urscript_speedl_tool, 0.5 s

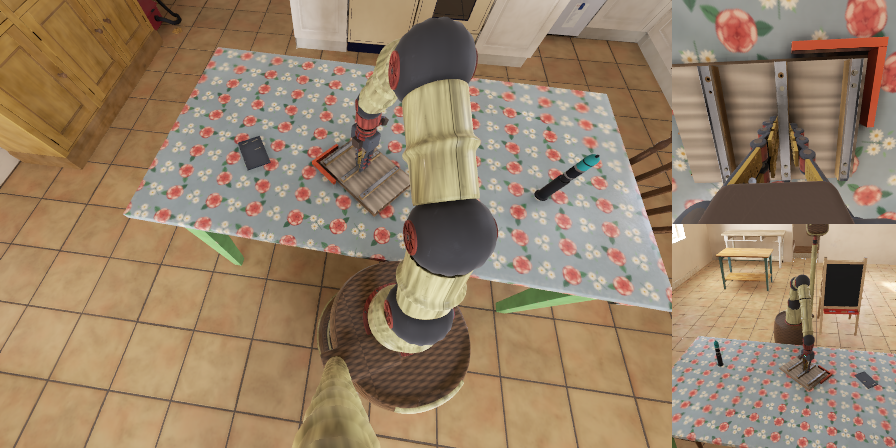R 98 823 618, 0 100 0, -66 0 75, 16. Base. Camera 1623, 0 91 40, 100 0 0

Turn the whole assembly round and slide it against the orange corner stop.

speedl(in_tool([0.003, 0.009, 0.002, 0.00, 0.00, 0.00]), a=5)
rq_move(254)
set_base([0.000, 0.000, 0.000])
